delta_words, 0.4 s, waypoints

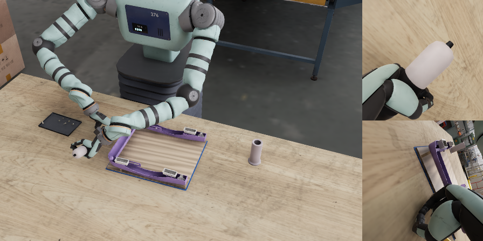R -298 1132 1239, -8 95 -29, 97 1 -23, 0, tips 15 34 90, 16 44 91, 5 38 53. L -386 1059 1105, -97 5 22, 4 -91 41, 0, tips 13 -31 102, 17 -37 103, 4 -36 101. Base. Camera 1132, 0 64 77, 100 -1 0

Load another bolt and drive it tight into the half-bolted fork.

R right 0t501510494i503489491m500500500 L right 3 down 4 away 10 tipaway 0t507482493i498520487m500500500
